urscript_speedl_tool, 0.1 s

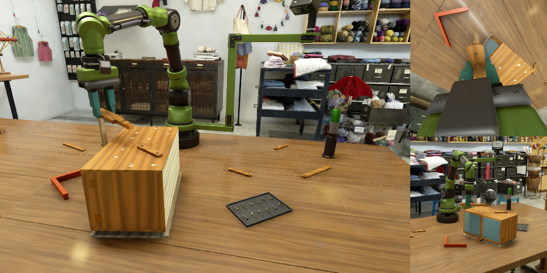R -287 165 691, 0 100 7, 70 -5 71, 31. Camera 400, 0 33 95, 100 -1 0

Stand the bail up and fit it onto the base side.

speedl(in_tool([-0.076, -0.084, -0.004, -0.04, -0.15, -1.01]), a=5)
rq_move(255)
